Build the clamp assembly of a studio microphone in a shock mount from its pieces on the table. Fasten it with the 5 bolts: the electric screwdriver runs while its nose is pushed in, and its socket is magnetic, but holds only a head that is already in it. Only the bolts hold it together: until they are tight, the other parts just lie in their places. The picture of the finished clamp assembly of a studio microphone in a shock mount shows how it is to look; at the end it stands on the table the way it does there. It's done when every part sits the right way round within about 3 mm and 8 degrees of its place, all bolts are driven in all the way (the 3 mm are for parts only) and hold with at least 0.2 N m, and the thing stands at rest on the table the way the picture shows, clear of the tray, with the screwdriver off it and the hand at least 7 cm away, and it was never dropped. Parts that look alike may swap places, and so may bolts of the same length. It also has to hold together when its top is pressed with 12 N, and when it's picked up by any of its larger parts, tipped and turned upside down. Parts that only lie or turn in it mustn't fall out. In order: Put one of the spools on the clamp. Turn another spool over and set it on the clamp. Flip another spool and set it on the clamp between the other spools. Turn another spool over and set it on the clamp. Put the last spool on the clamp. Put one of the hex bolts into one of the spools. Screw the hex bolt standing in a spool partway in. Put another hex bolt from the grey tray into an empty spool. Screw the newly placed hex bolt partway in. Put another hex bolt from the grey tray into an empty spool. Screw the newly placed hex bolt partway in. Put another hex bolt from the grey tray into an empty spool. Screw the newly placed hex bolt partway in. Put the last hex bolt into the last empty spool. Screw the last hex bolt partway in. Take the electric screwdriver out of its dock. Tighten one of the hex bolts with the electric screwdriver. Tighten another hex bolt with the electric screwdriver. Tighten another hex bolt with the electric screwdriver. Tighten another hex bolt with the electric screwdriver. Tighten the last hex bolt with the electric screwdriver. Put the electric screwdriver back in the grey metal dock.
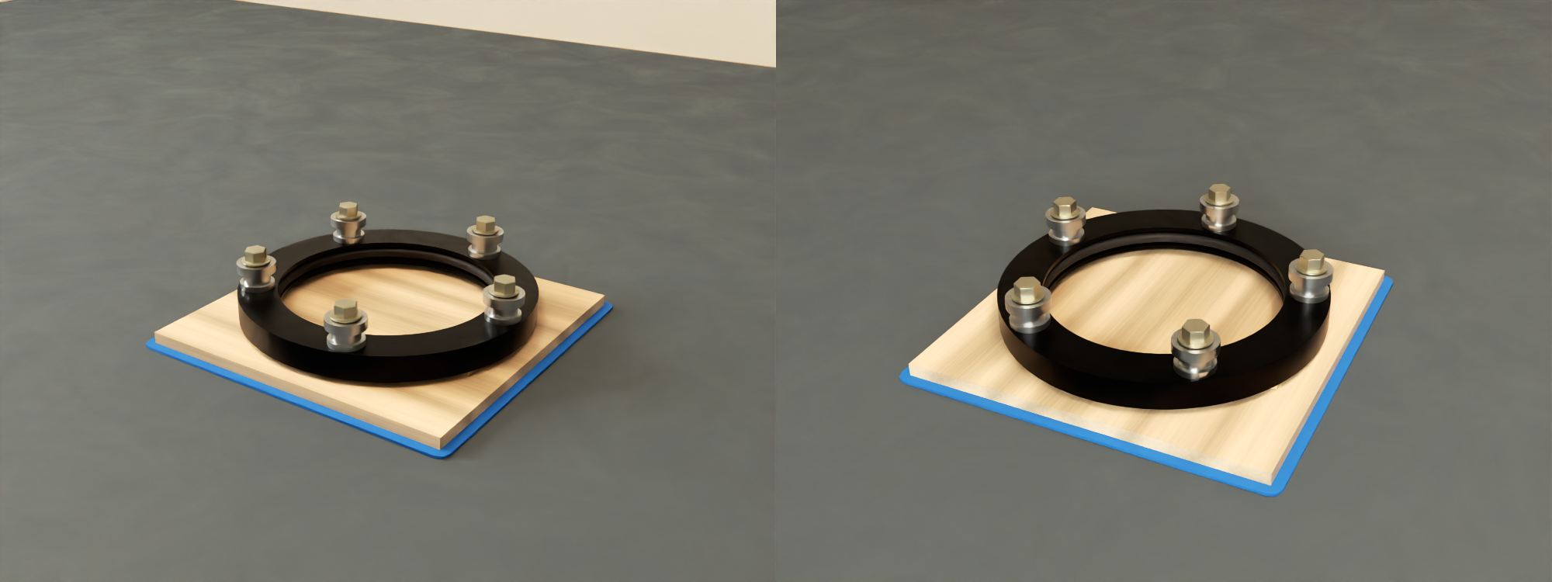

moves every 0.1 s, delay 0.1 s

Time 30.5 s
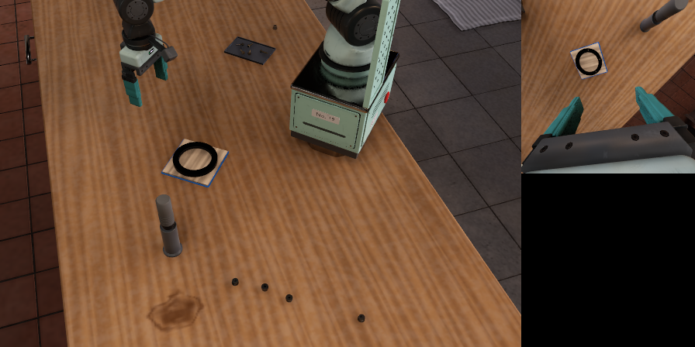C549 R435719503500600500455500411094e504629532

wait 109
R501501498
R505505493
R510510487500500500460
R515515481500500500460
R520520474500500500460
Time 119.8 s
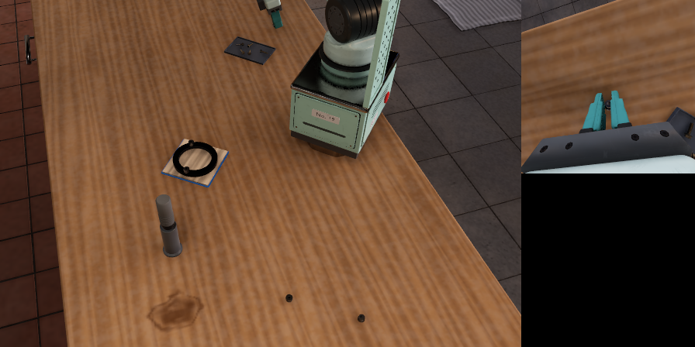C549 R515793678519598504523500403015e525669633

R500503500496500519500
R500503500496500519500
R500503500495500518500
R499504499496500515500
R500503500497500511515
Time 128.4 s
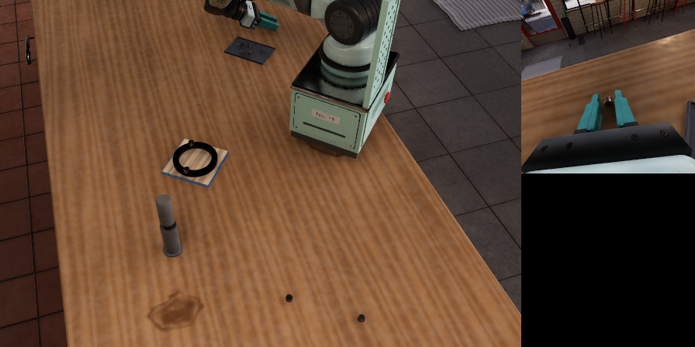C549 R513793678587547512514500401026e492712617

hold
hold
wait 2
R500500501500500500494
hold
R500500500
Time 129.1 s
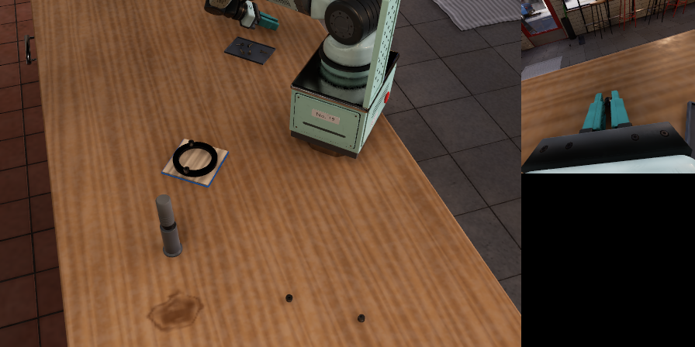C549 R514793678587547512514500401015e493712617

hold
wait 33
R500498500
R500492499500500501500
R498484496500501502500
R495477490500501505500
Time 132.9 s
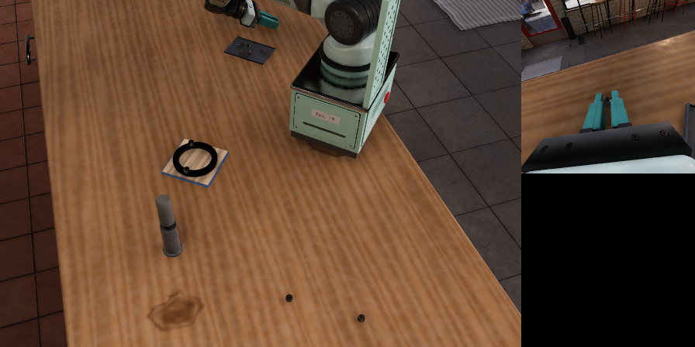C549 R513789678587548512514500401015e491707616

R491475481499501507500
R485476467499502509500
R481482456498503510500
R478489451498503511500
R478497450498503512500
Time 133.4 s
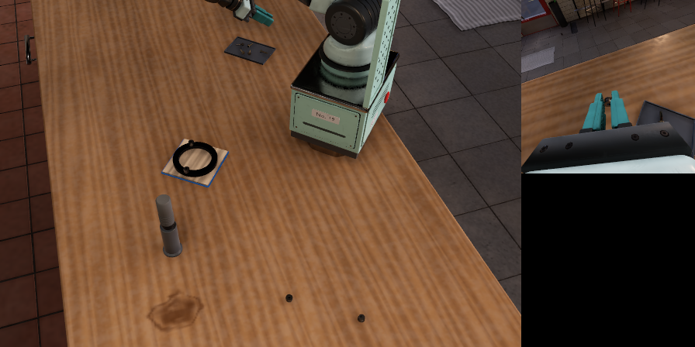C549 R505779658577563508510500401015e486682608

R477500449499502512500
R478501449499502512500
R477500448498503512500
R478500449498503512500
R478499448499503511500
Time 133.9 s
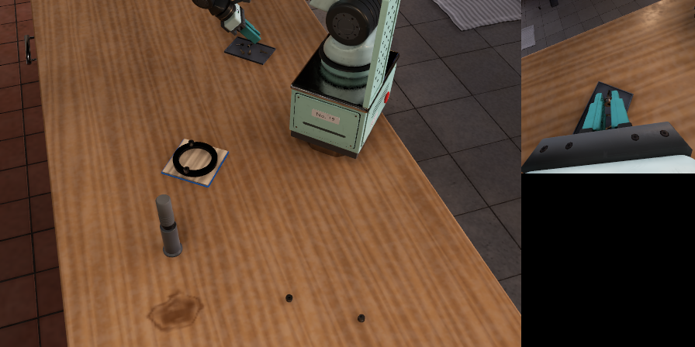C549 R493779631562579504506500400015e485666596

R478500448499503511500
R477500449499502512500
R476501450499502512500
R476500448499503512500
R477500449499503512500
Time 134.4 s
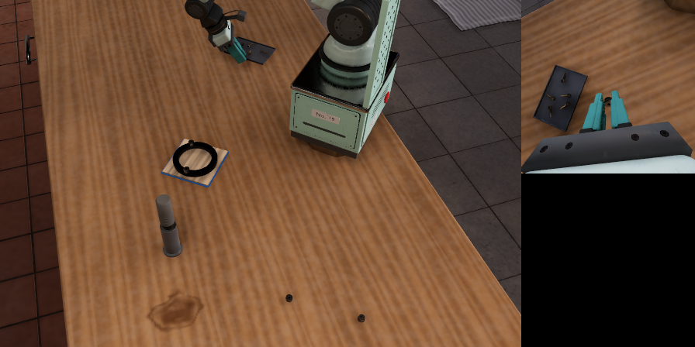C549 R483779607546589501502500400015e485654585

R477500448499502512500
R478500448500502511500
R477500447500502512500
R477500448500502512500
R477499450500503512500
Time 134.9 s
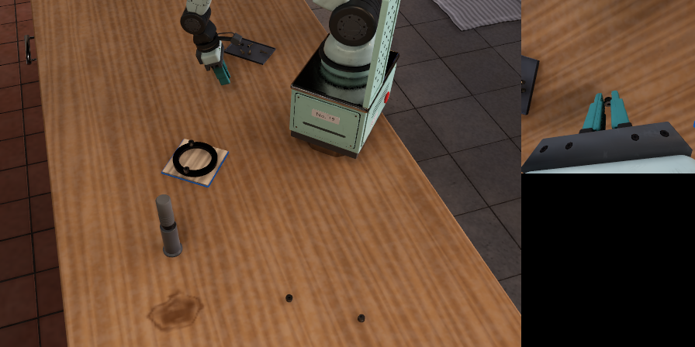C549 R471780580527596500499500400015e485647571

R476500450500503512500
R475500449500502512500
R477500450500502511500
R478499450500502511500
R479499450500502512500
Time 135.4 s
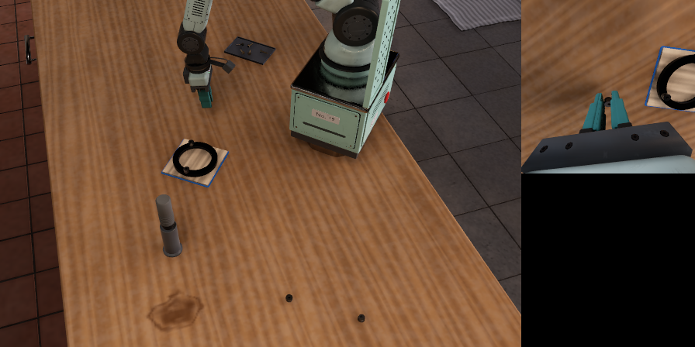C549 R459779554507600500494500400015e485645554

R478500449500502512500
R477501449501502512500
R478501450501502512500
R480502453501502511500
R482505458501502510500
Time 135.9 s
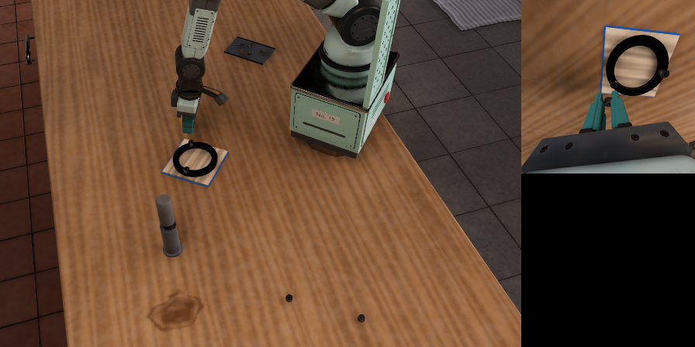C549 R448780528486599501490500400015e487646531

R485508466501502509500
R489513475500501507500
R493516486500501505500
R496516493
R498512498
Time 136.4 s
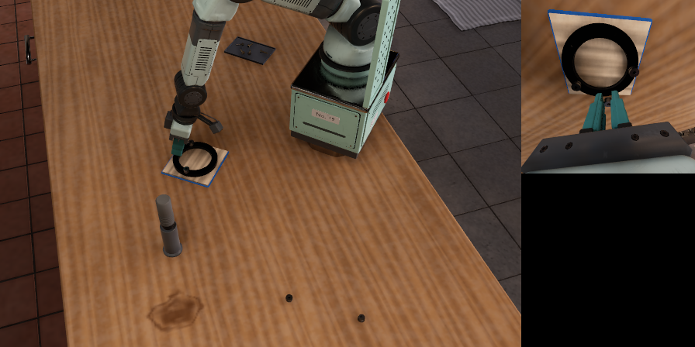C549 R442787517475597503488500401015e487654517

R500506500500500501500
hold
hold
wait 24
R500501501
R499503501
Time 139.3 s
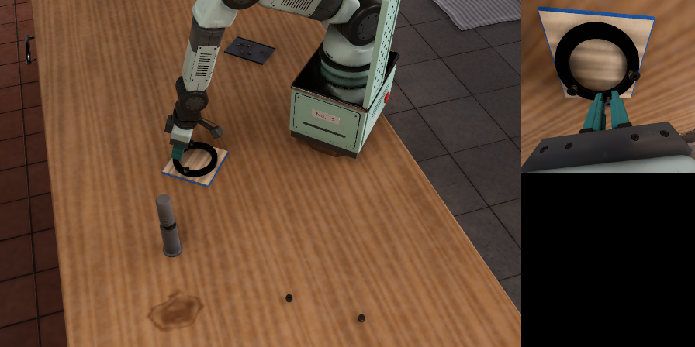C549 R442788517474597503488500401015e487655516

R499505501
R499505501
R500503501500500500514
R500501500500500500506
hold
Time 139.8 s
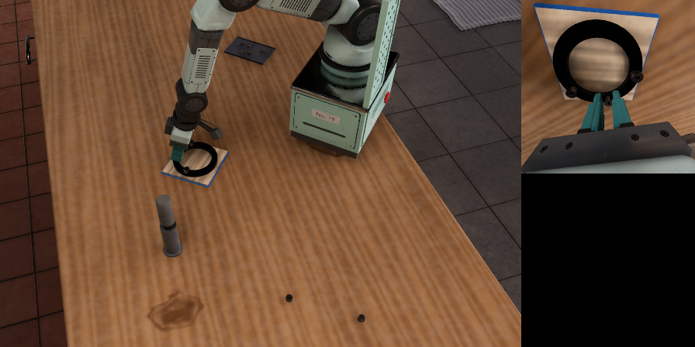C549 R442790517474597503488500401029e486657517

hold
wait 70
R500495501
R500488501500500500505
R503482497500500498500
R509480490500500495500
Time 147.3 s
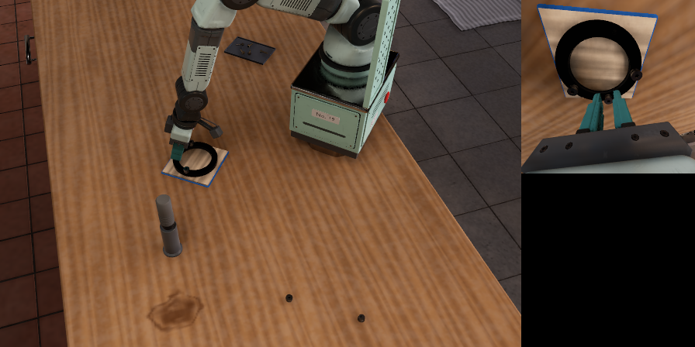C549 R442787517475597503488500401026e488653517

R518484481499501492500
R527490471499501490500
R533496464498502489500
R536498461498502488500
R539499460498502487500
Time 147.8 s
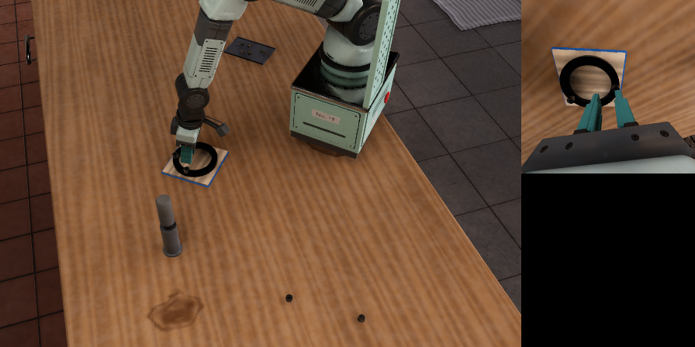C549 R454781504490599501486500401026e494648512

R541500458498501487500
R541499459498501487500
R541498459498501486500
R539497459498502487500
R540499457497502486500
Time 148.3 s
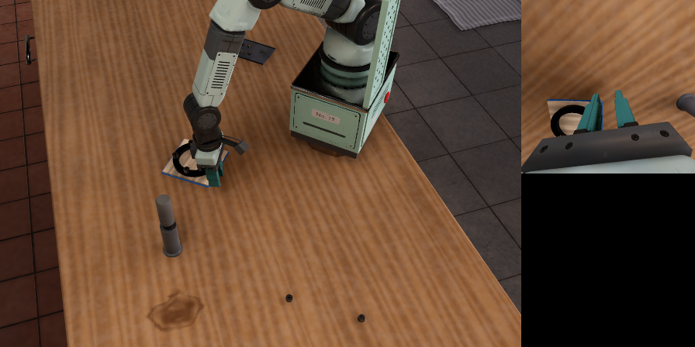C549 R475780483513599498483500401026e499650504

R540499457497502487500e505509485
R538499459497502487500
R539498459497501487500
R540498459497502486500
R540498459497502487500
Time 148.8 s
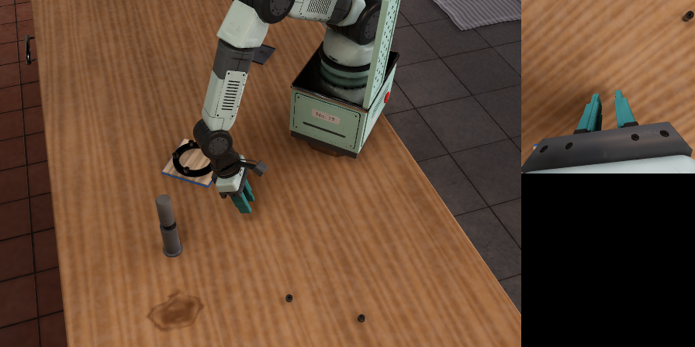C549 R496779461536593493480500402026e501655497

R539498458497502487500
R538498458497501487500
R539498458497502487500
R539498459496502487500
R541499457496502487500
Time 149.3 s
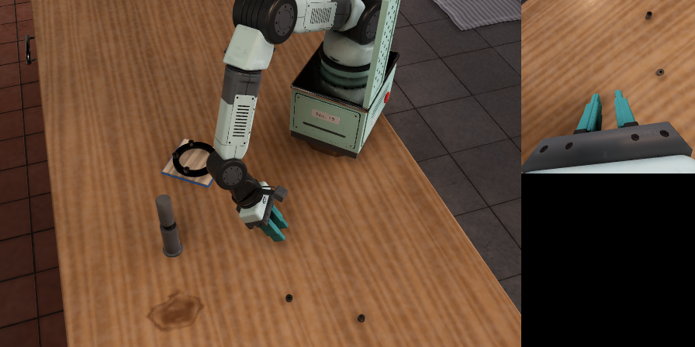C549 R519778437558580486477500403026e502665490

R540500459496502487500
R540500460496502487500
R541500459496502487500
R541499458496502487500
R539500459496502487500
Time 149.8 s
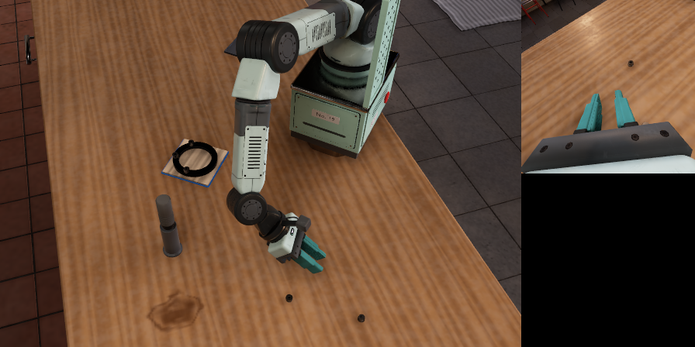C549 R538778418573566481474500403026e504680481

R537502461496502488500
R534508463497502488500
R527514469497502490500
R521519477497501491500
R514521485497501493500
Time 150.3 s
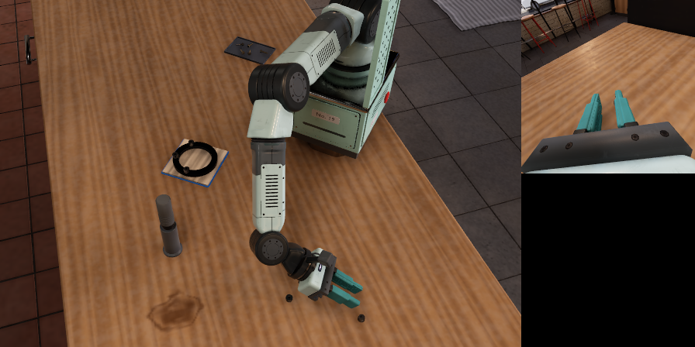C549 R555781400584548476472500404026e511701474

R507520493498501495500
R503516497
R501509499
hold
hold
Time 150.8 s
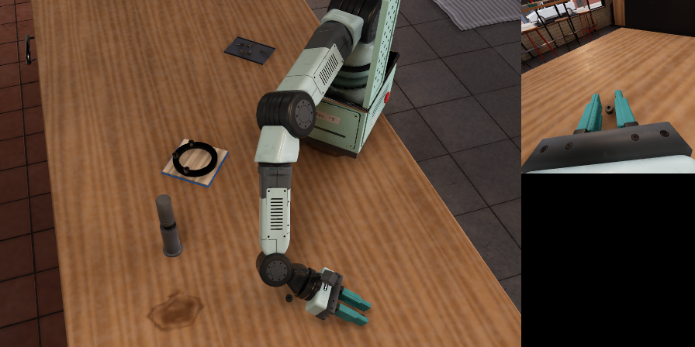C549 R558789397587543474471500404026e513711473

hold
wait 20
R500501500
R500504501
R500507502
R500507502
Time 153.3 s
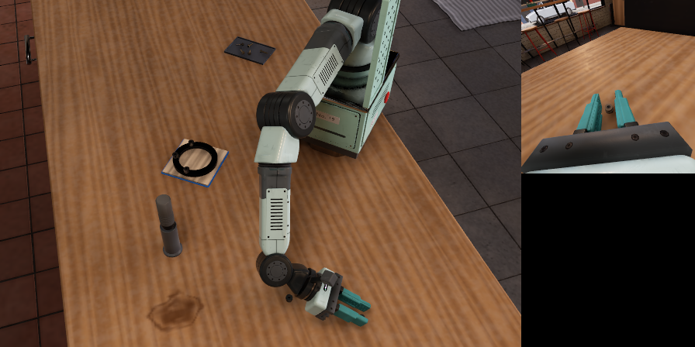C549 R558790397587543474471500404026e513712474

R500505501
R500503500
R500503500500500500484
hold
hold
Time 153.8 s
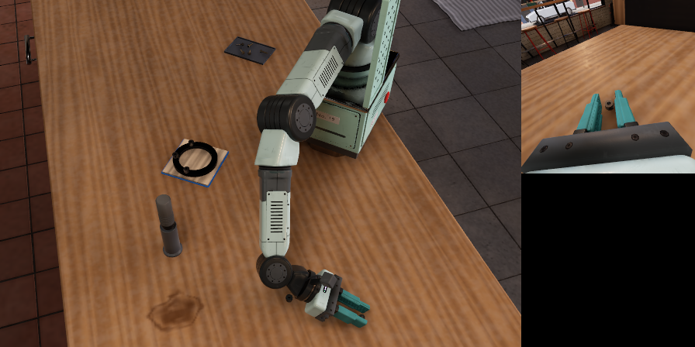C549 R558792397587543474471500404017e514714474

hold
hold
R500500500500500500494
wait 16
Re493504505
Re488509509
Re485513511
Re487514512
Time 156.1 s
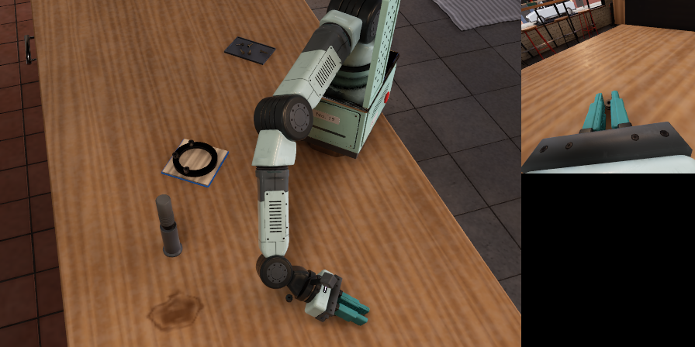C549 R558792397587543474471500404015e510717476

Re488515512
Re489516511
Re491517511
Re492517511
Re494518511
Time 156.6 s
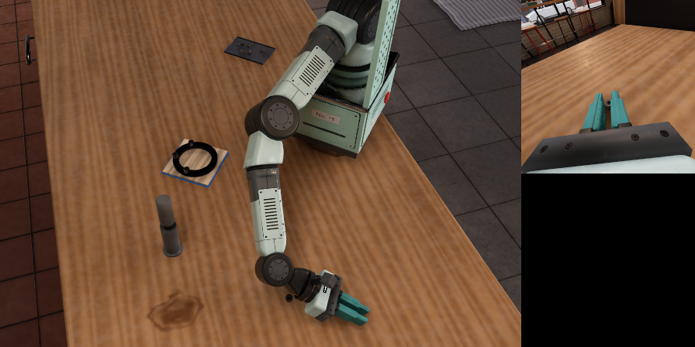C549 R558793397587543474471500404015e505725482

Re496519511
Re497519510
Re499519510
R500499500e500518509
R501498500501500503500
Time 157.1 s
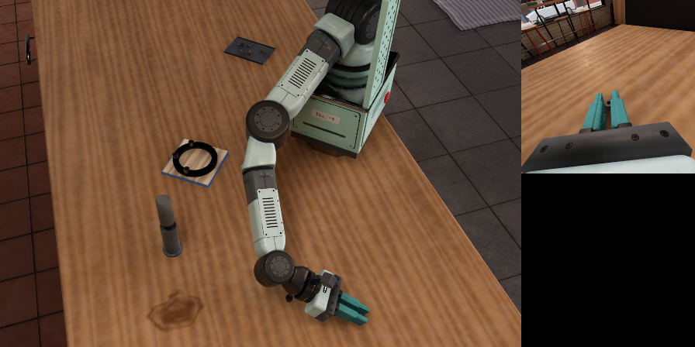C549 R558792397587543474471500404015e503735487

R501497500502500507500
R500497499504500512500
R500498499505500515500
R501499500505500517500
R501500500505500518500e502466488
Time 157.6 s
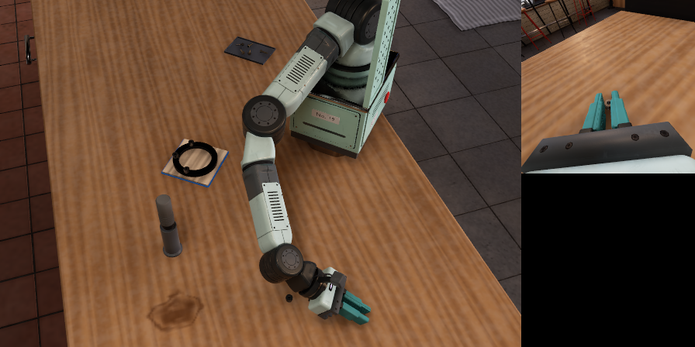C549 R558791397577559477471500404015e501723484

R501500500506500519500
R501501500506500518500
R500501500505500518500
R500501500505500518500
R500501499506500519500
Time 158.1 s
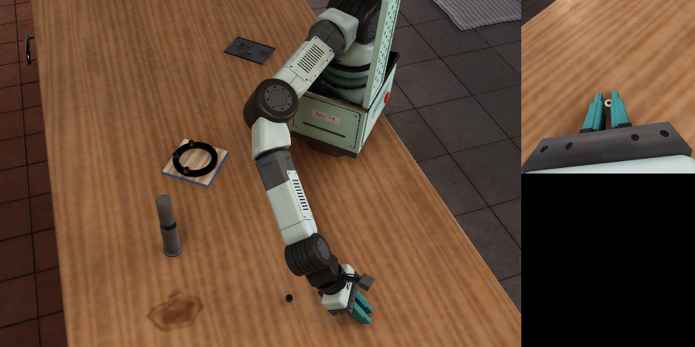C549 R558792397551584484471500404015e508705476

R500502500506500518500
R500501500505500518500
R500502500505499519500e532483485
R500502500506499519500
R499502500506500519500
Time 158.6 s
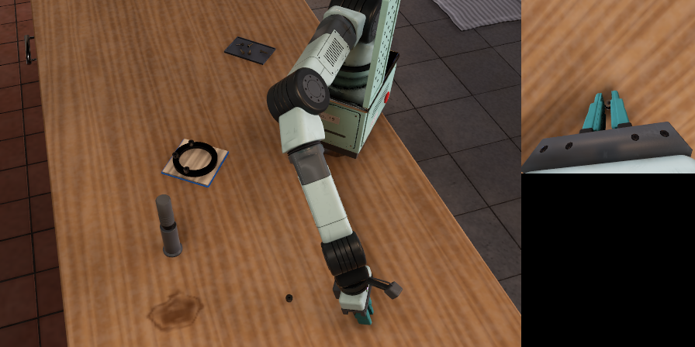C549 R558793397521598494472500404015e524695468

R499501499505500518500
R500502500505500518500
R500502500505500517500
R500501500503500511500
hold
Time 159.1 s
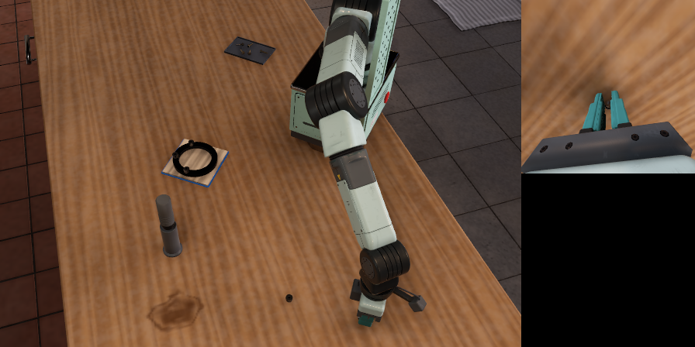C549 R558794397494600502471500404015e541694463

hold
hold
hold
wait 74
R500498500
R499493501
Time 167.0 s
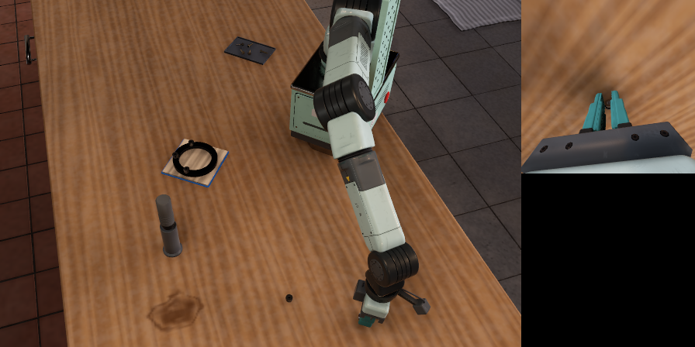C549 R558794397492600502472500404015e541694463

R497488504
R490485510501500501500
R483486519
R474490529501500502500e473470512
R467495538501500502500
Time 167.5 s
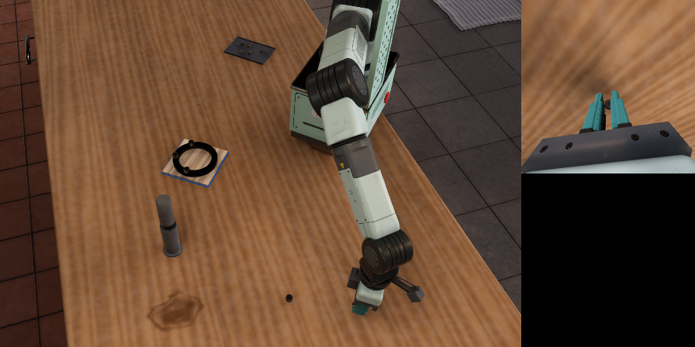C549 R551787405490599503472500404015e534682466

R465499540501501502500
R464500539501501502500
R463500540501500502500
R463500540501500502500e476479518
R461500541501500502500
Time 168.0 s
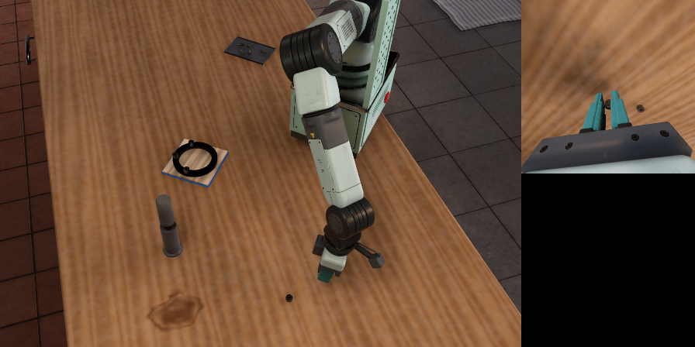C549 R530787427486599504471499404015e521669475

R462500540501500502500
R461499541501500502500
R464499540502500502500
R464500539501500502500e483487518
R465501537501500502500
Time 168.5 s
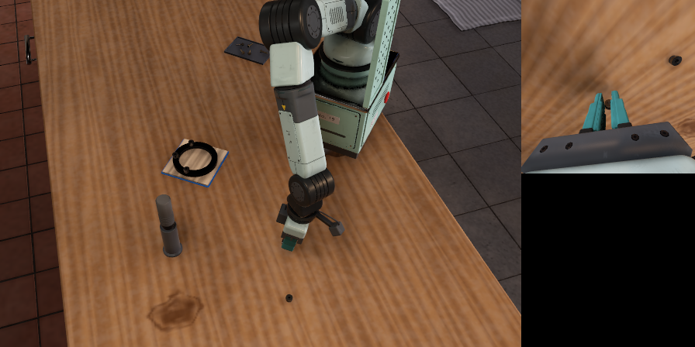C549 R513787446483598505471500404015e512660485

R469503534501500502500
R474505529501500502500
R481510521
R488513514501500501500
R494514508
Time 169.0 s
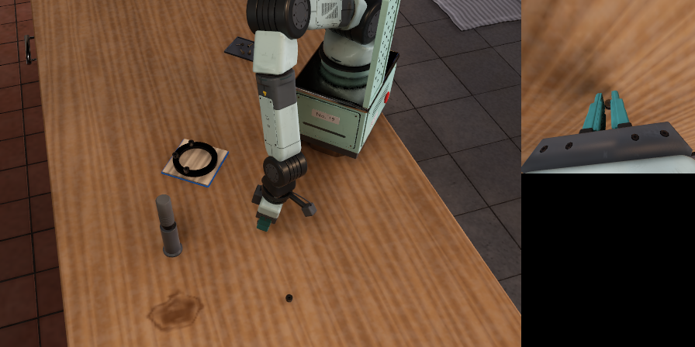C549 R500792460480598507471501404015e508659489

R499511502
R500506500
hold
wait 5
R500501500
R500502500
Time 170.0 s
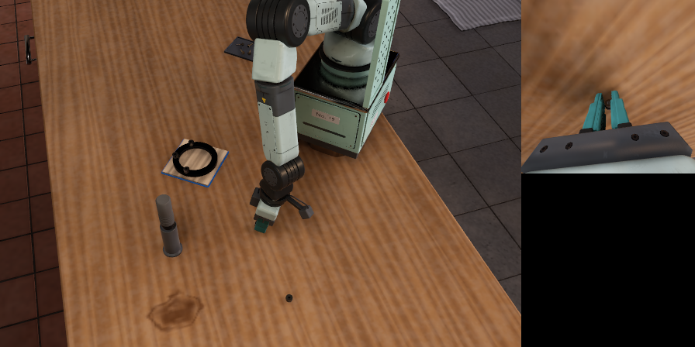C549 R500794460480598507471501404015e508661487

R500503500
R500502500499500500515
R500501500499500500511
hold
hold
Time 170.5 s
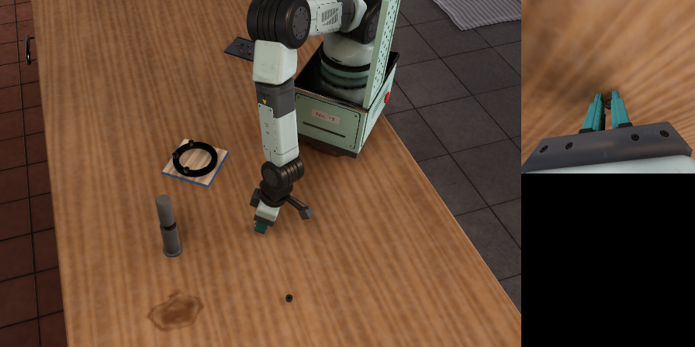C549 R500795460480598506471500404030e508661487

hold
hold
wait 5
Re518496489
hold
hold
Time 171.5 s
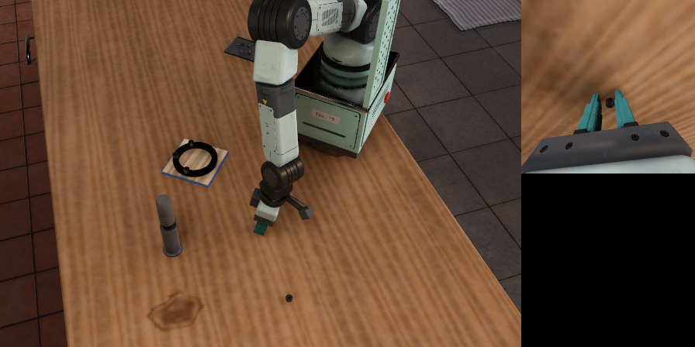C549 R500795460480598506471500404026e513660484

hold
hold
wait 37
R500499500500500498500
R500497500498501494500
R500497500496501488500
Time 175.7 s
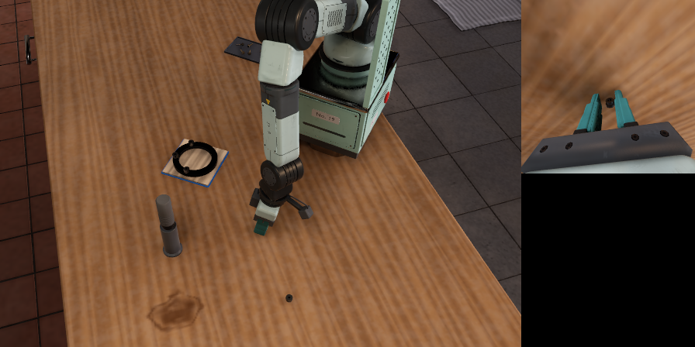C549 R500794460484599505471500404026e510660486

R500497500495501484500
R500498500495501482500
R500498500494501481500
R500498500494501480500
R499498499494501481500
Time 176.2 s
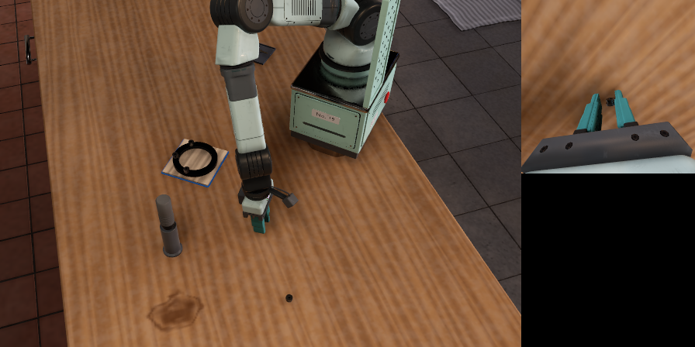C549 R500793460515599496469501405026e485668508

R499498500493501481500
R500498500493501481500
R499498500493501481500e473546546
R499499499493501481500
R499500500493501481500
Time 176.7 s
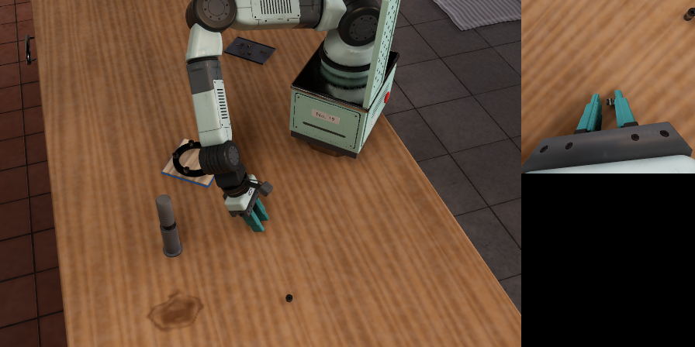C549 R500792460547587484468500405026e469689532

R499500500494501481500
R499500500494501481500
R500500500493501481500
R500500500493501481500
R500500500494501481500
